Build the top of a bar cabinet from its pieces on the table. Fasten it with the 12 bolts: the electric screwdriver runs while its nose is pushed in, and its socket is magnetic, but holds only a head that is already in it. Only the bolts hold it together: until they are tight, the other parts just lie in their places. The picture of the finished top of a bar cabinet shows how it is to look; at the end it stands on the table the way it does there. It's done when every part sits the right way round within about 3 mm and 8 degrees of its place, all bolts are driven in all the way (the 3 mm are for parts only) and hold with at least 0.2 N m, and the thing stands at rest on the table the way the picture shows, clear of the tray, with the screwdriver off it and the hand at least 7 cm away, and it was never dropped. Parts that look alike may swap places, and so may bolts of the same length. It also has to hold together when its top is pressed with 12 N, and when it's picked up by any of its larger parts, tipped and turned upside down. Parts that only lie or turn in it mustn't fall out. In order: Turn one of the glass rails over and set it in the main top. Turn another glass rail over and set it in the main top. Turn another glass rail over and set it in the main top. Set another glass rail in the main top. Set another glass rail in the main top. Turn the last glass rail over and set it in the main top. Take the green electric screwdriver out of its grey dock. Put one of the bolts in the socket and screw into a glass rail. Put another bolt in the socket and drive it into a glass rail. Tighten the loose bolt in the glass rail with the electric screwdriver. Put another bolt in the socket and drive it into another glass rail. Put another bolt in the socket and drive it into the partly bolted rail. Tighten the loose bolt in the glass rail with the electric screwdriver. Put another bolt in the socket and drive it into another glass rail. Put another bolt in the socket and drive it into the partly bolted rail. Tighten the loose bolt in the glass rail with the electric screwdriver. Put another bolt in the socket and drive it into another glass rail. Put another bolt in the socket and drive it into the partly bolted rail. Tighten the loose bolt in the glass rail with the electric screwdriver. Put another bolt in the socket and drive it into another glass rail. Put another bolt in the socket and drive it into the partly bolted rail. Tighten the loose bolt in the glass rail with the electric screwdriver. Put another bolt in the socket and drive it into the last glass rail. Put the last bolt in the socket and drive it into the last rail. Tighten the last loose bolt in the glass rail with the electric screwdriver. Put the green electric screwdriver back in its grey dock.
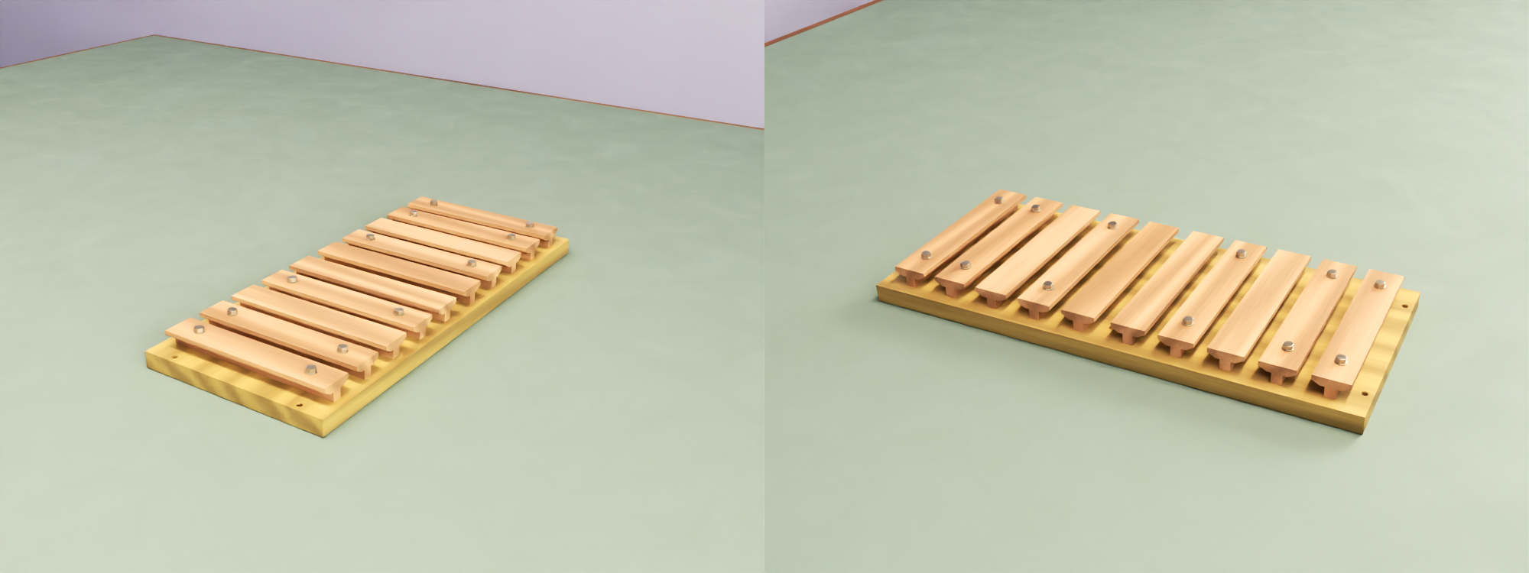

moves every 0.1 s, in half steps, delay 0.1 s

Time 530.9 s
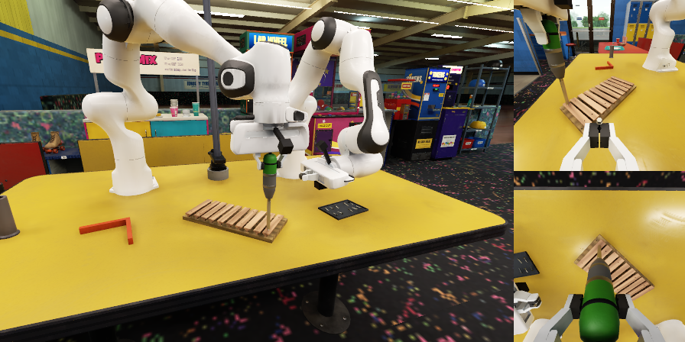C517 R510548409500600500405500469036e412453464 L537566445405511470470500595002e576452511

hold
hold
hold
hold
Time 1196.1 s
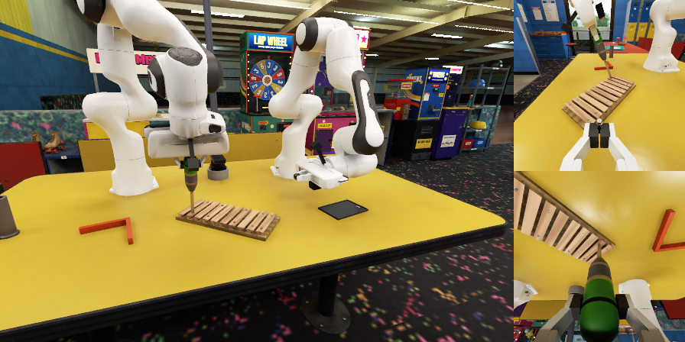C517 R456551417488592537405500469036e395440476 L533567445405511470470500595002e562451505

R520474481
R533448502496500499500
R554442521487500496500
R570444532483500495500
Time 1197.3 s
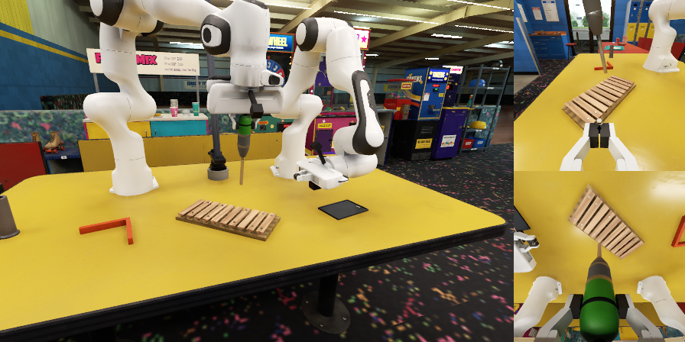C517 R497522429494598518405499470036e401441481 L533567445405511470470500595002e562451505

R583446536483500493500
R583450536483500493500
R586456535485500495500
R587468537487498496500
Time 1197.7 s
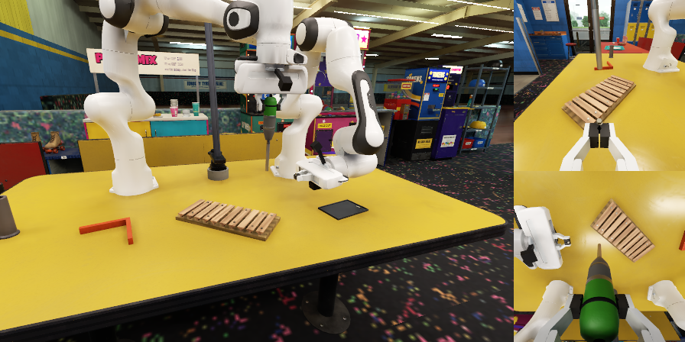C517 R513512435498600507405500470036e405442482 L533567445405511470470500595002e562451505

R589486538
R577504536
R545520522
R519520508
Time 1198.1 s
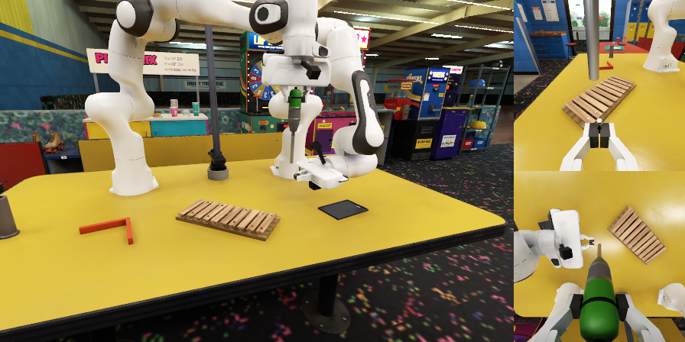C517 R532509444499600501405499469036e418450480 L533567445405511470470500595002e562451505

R504510501
hold
hold
hold
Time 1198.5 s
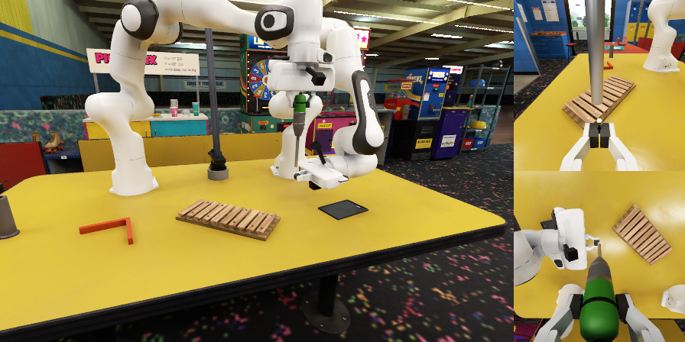C517 R533511445500600501405500469036e418450480 L533567445405511470470500595002e562451505

R500498500
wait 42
L500500500500500500505
hold
hold
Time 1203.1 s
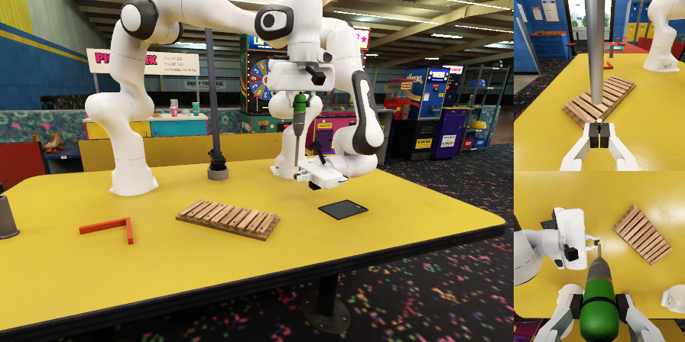C517 R533511445500600501405500469036e418450480 L533567445405511470470500595002e562451505

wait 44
R500500500
R499506502
R501512503
R501520503
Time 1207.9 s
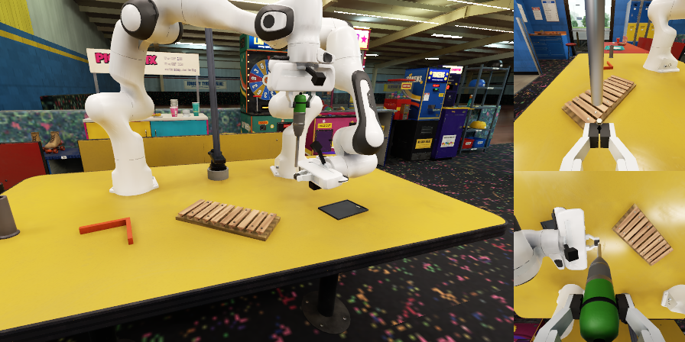C517 R533512445500600501405500469036e419450480 L533567445405511470470500595002e562451505

R501526503
R501522503
R502512501
R502502501
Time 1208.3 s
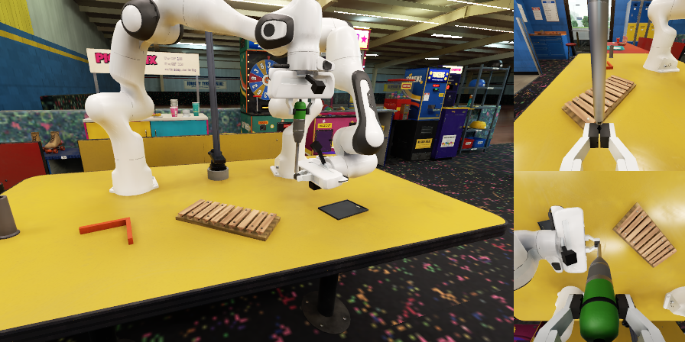C517 R533517445499600501405500469036e419450480 L533567445405511470470500595002e562451505

hold
L500498500
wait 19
R500504500
R500508500
R500510500
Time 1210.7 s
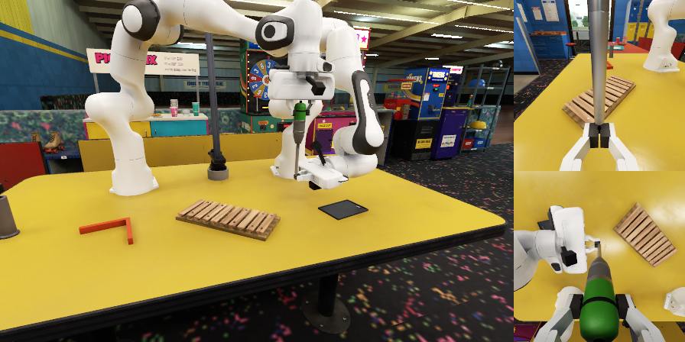C517 R533517445499600501405500469036e419451480 L533567445405511470470500595002e562451505

R498510499
hold
hold
R500506500
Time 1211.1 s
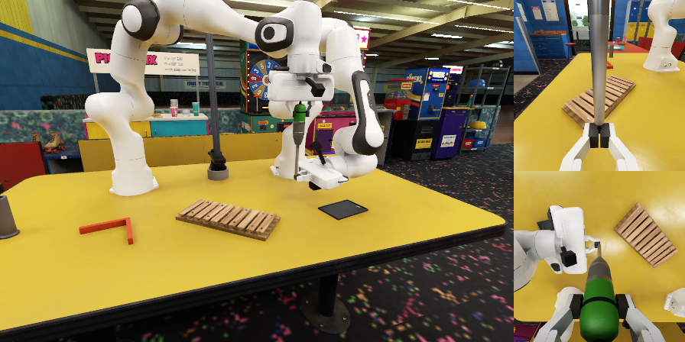C517 R533518445500600501405500469036e419450480 L533567445405511470470500595002e562451505

hold
R500504500
R501500498
R500498500
R500498500
hold
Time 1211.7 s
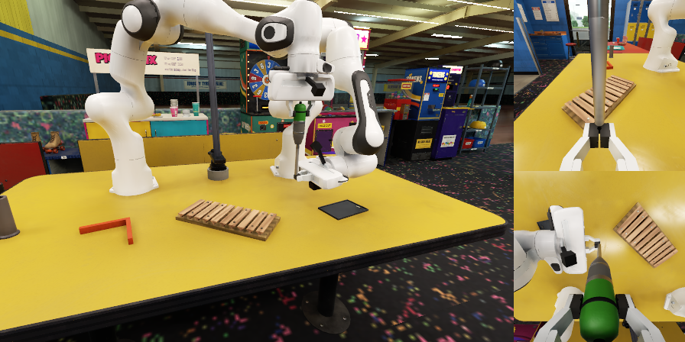C517 R533518445500600501405500469036e419451480 L533567445405511470470500595002e562451505

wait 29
L500500500500500500514
L500500500500500500509
hold
hold
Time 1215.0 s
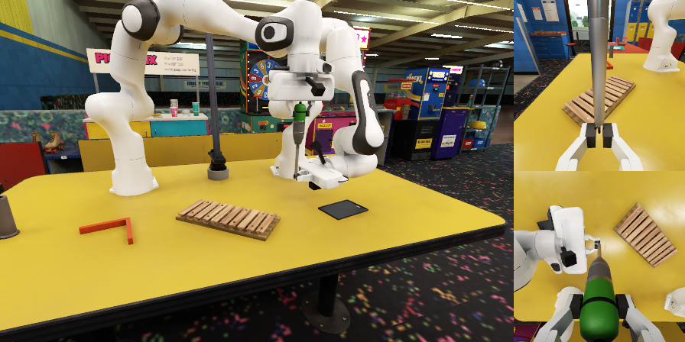C517 R533518445499600501405500469036e419451480 L533567445405511470470500595011e562451505

L504500501
R500494500 L517500505
R499492502 L532500510501504498500
R500490500 L553502517501514496500
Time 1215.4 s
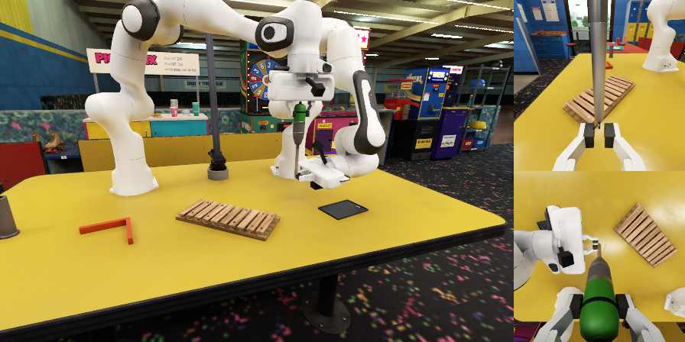C517 R533518445500600501405500469036e419451480 L535566446405511470470500595011e563451505

R500488500 L561504521500528492500
R498478499 L549506517502544486500
R487474500 L530508511501556482500e494520473
R461486496 L518508510500562481500
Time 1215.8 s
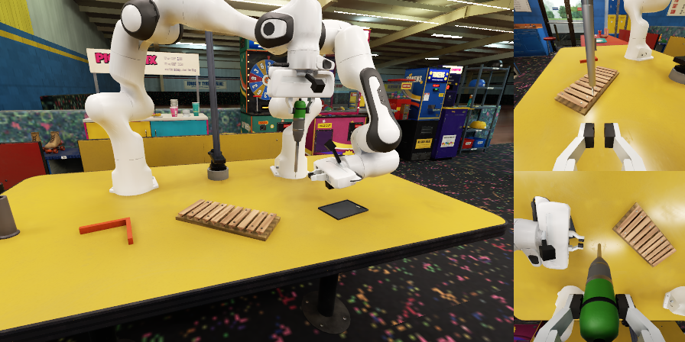C517 R532514445500600501405500469036e418449480 L546568450402521499499500600011e565454502

R435506493 L519508508498564480500
R421518492500502500500 L520508508496564480500
R414520492 L520508510493562481500
R411520489 L520508508491562482500
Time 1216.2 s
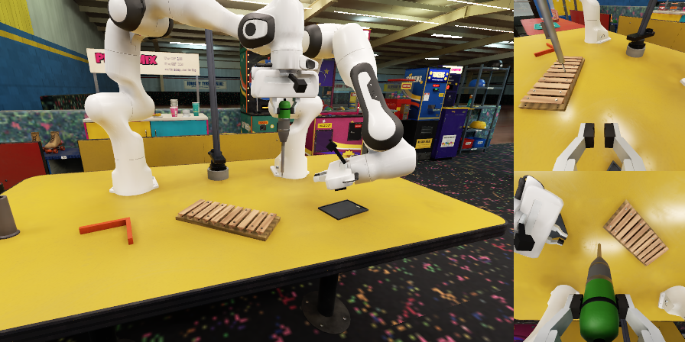C517 R517517444500600501405501470036e406442484 L551569452415535540542500591011e563458497

R408522486 L519510508490564484500
R406524486 L519510508488564484500
R407524490 L520510508486562485500
R410522493 L521508507483562486500
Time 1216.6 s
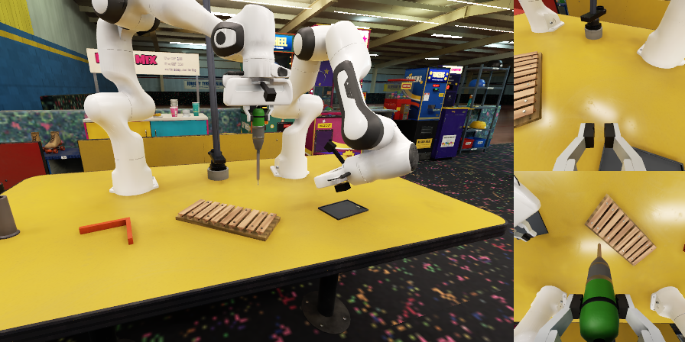C517 R500522441500600501405501470036e396438488 L555571454440546566574500567011e559460495

R415520497 L521506507483562488500
R416516495499500502500 L522506505481564492500
R414514494 L522506503481564494500
R412516494e440496523 L520508502481562494500
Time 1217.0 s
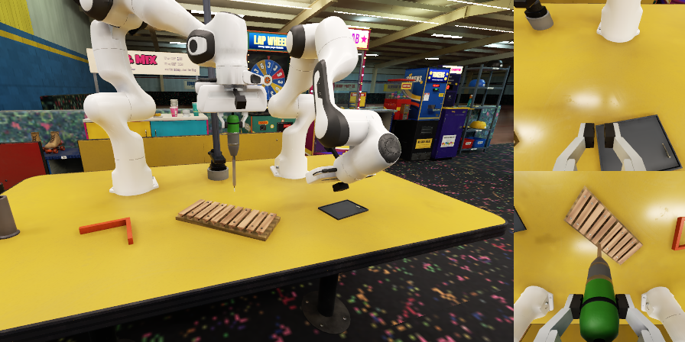C517 R481527440500600501405500469036e384435494 L560573455477558578596501528011e553458495

R409518491 L520508502480562496500
R411518491 L520508502479564500500
R411520491 L520506502479564502500
R410522493 L520506502480562504500
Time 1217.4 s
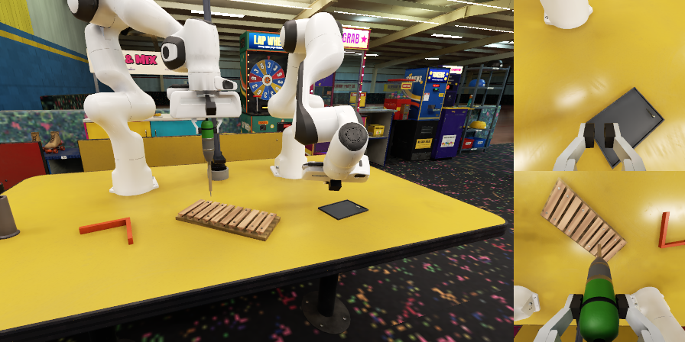C517 R460531438500600501405500469036e369435501 L565574455516570569598500478011e548452502

R416524495 L520506502479562506500
R433528494 L521506500481562509500
R451532495 L519508500482562511500
R474530496 L519508500483562514500
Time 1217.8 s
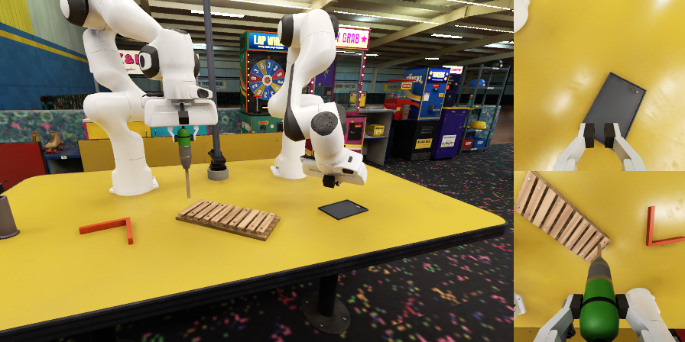C517 R446537437500600501405500469036e362436505 L570576455536579550581500442011e547447509

R490522497 L519506500485560514500
R499510497 L518506502487560515500
L518506501488560517500
L518506501490560520500
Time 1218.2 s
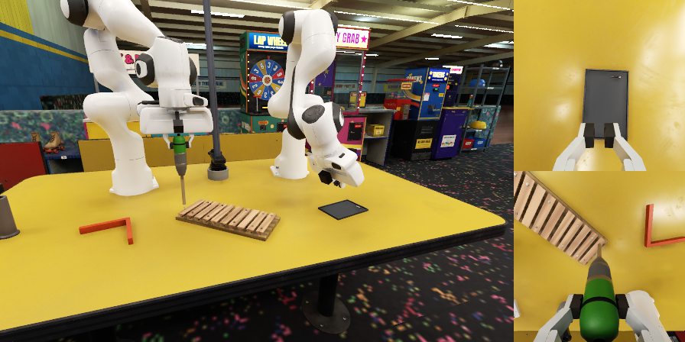C517 R444541437500600501405500470036e363436505 L574577455544588521543500410011e549441519

L516508501493560521500
L516508501496560520500
L518508501498560520500
L518506503500560521500
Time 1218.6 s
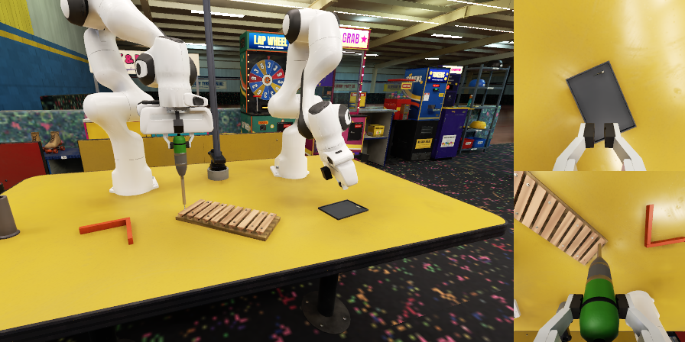C517 R444541437500600501405500469036e363436505 L578579455535594500498500400011e553440523

L518506503502558520500
L516508503503556518500
L514508502505554518500
L514508502507552517500e527504502
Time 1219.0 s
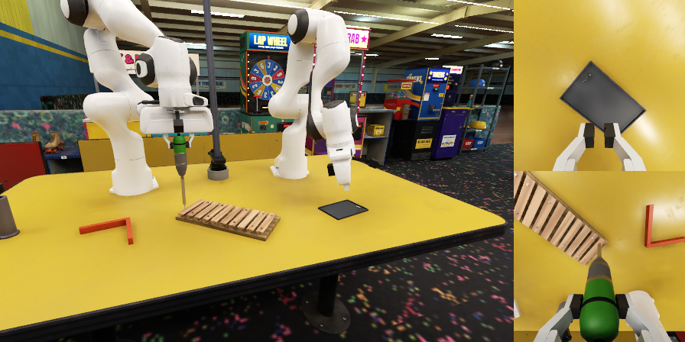C517 R444541437500600501405500469036e363436505 L581580456520598491457500410011e557441523

L516506503508550515500
L515506505510552514500e532504510
L517504505513556512500
L525512506514554510500
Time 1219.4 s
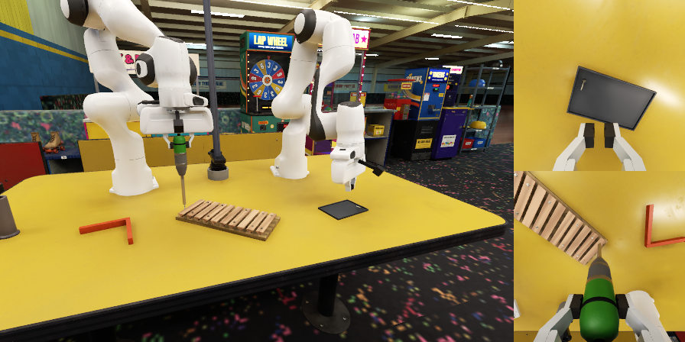C517 R444541437500600501405500470036e363436505 L584582457506600494425500434011e564441525

L536526507512548510500
L539534508510534507500
L534530506505518504500
L522520505
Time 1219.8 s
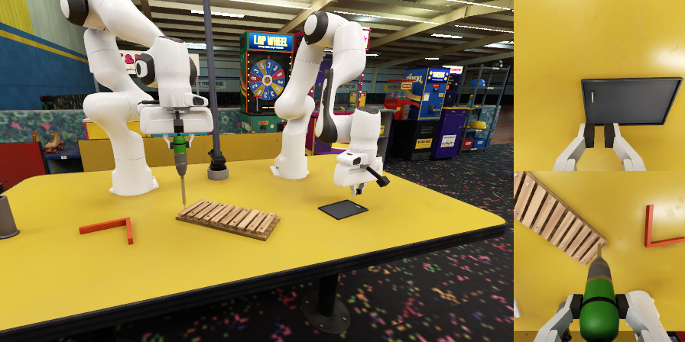C517 R444541437500600501405500469036e363436505 L591587458500600500411500455011e571444523

hold
hold
hold
hold
hold
